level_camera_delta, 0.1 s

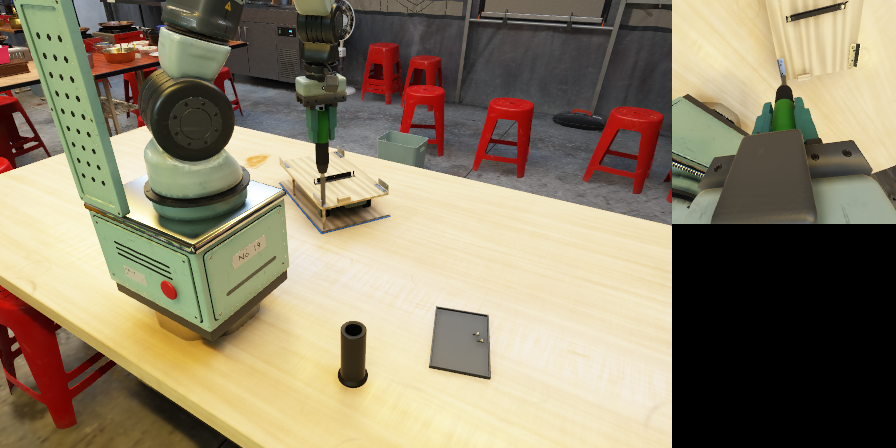R -34 337 940, -1 100 2, 90 0 43, 30. Camera 579, 0 51 86, 100 1 0

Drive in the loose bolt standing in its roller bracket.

R500502500501500500470
